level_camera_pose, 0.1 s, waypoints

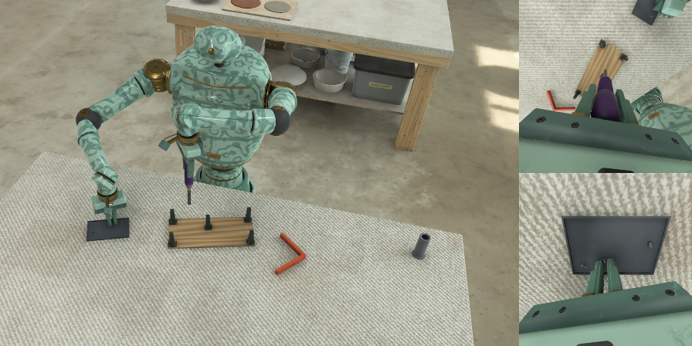R -439 1426 1369, 0 100 0, -91 0 -41, 8. L -153 1131 1333, -1 100 0, -39 0 92, 35. Base. Camera 1441, 5 65 76, 100 -7 0
R390856592500600500409500459008 L462783583499600500461500592035 B500500500

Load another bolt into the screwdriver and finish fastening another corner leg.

R390856592500600500408500460000 L462783583499600500461500592025 B500499500
